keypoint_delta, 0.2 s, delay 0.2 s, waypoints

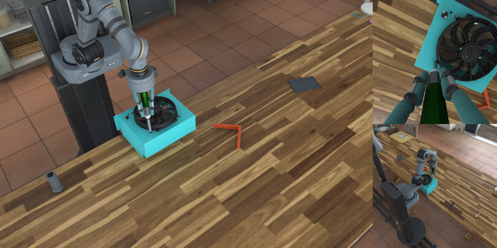R -197 943 978, 1 100 0, -24 1 97, 28. Base. Camera 1205, -3 72 69, 100 4 0

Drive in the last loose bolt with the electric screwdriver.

R501500498492500528505500476 B500500500
